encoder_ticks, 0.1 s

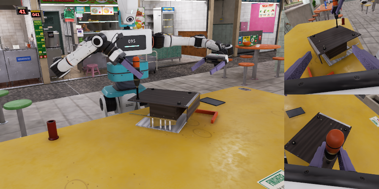R joints 60 47 -41 108 -93 74 -12, 525 -107 266, 35 65 -68, 88 -47 1, 34. L joints 76 77 -84 81 -22 72 -91, 485 302 239, 20 -91 -36, -98 -21 0, 128. Torso joints 328. Base. Camera 1559 -531 500, -88 37 -29, 40 92 -4
2731,2583,1580,3281,985,2886,1916,34,2913,2925,1096,2973,1800,2867,1009,128,328,0,0,2048

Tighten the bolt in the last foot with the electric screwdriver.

2733,2579,1578,3269,996,2895,1901,0,2914,2924,1096,2973,1799,2867,1010,128,328,0,0,2048
